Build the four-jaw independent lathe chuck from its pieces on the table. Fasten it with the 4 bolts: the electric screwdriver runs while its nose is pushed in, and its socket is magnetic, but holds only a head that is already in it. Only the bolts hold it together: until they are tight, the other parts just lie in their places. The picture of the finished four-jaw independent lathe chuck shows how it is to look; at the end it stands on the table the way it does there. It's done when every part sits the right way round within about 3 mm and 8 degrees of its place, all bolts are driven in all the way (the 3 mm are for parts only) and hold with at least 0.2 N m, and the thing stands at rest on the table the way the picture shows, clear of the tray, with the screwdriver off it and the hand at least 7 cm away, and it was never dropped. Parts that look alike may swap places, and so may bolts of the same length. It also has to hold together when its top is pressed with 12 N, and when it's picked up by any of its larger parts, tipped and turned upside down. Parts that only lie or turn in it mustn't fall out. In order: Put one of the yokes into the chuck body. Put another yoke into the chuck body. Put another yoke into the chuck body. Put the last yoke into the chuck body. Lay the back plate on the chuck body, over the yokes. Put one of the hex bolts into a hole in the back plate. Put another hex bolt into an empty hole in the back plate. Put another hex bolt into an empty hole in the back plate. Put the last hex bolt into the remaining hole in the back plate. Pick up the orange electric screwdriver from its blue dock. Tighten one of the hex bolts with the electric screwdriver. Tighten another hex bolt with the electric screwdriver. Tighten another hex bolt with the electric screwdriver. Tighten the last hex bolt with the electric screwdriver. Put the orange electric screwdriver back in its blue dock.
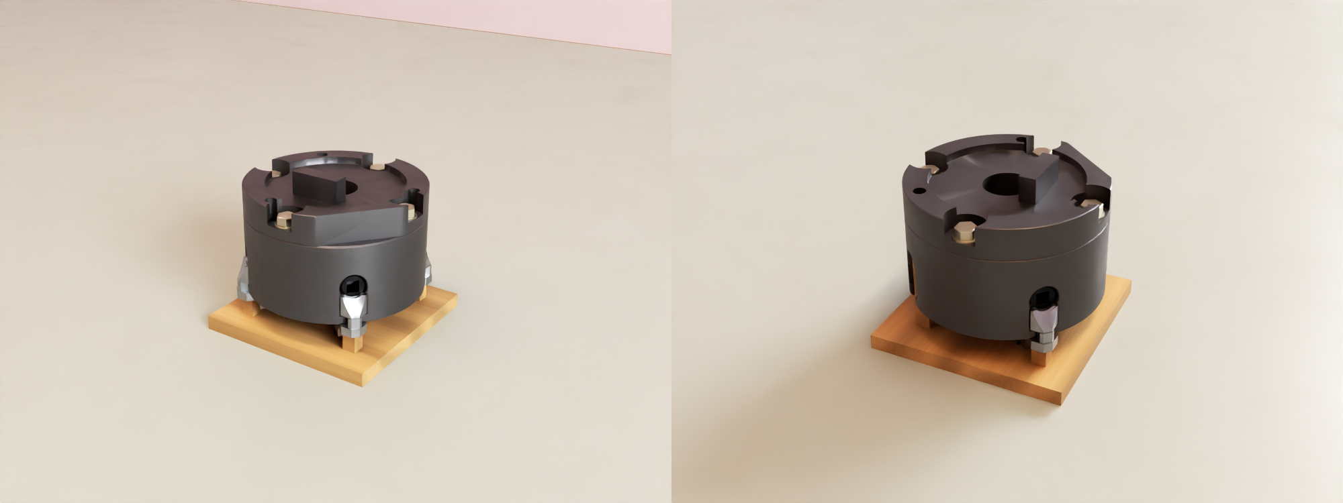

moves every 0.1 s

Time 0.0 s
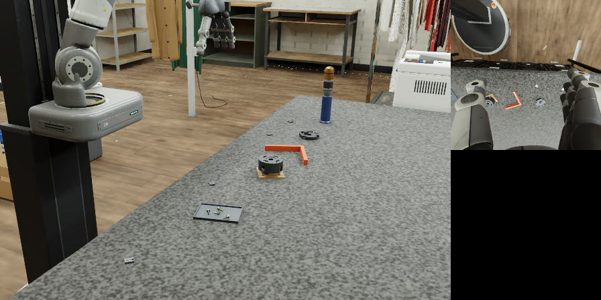C521 R489564670500600500545500589152t500408676i530590678m500590678r470590678e431473592

hold
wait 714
B499500501
R498500502 B491500509
R493500508500498500500 B478500522
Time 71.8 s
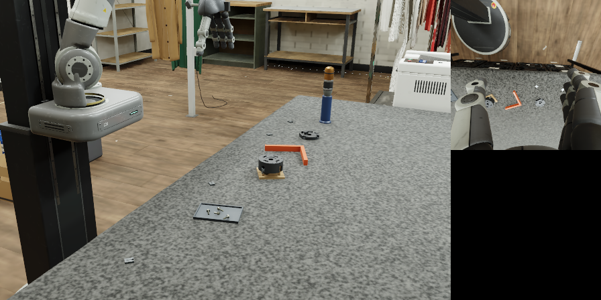C521 R487564672500600500544500590152t500408676i530590678m500590678r470590678e430474594

R484499517500495500500 B465499535
R480499520500494499500 B454498547
R481499518500495499500 B446497554
R484499513500496499500 B442497557
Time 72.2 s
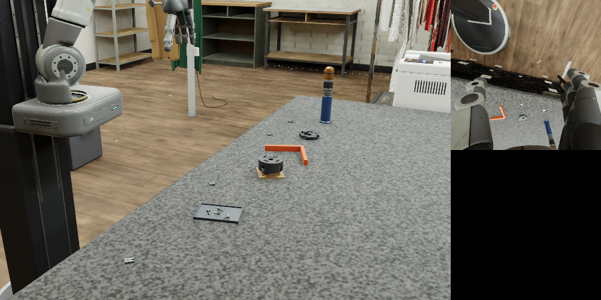C521 R455564695500600500527500596152t500408676i530590678m500590678r470590678e410474610

R489500508 B442497556
R497500501 B446497553
R503500497 B454498545
R510500493500502501500 B465499534
